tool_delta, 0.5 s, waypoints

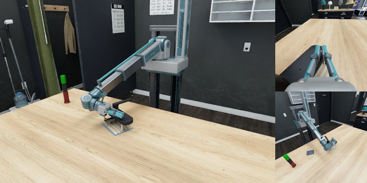R -106 509 966, 91 22 -34, -35 -1 -94, 6. Base. Camera 1378, -1 35 93, 100 2 0

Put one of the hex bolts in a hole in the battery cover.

R493501503500500500494 B500500500
